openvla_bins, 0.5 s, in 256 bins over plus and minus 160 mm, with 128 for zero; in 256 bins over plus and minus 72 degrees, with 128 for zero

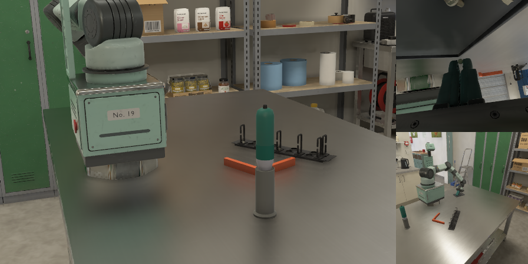R -207 -29 1734, 44 75 -50, 85 -16 51, 6. Camera 449, -3 -96 -26

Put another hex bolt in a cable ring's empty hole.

190 119 82 141 121 140 0
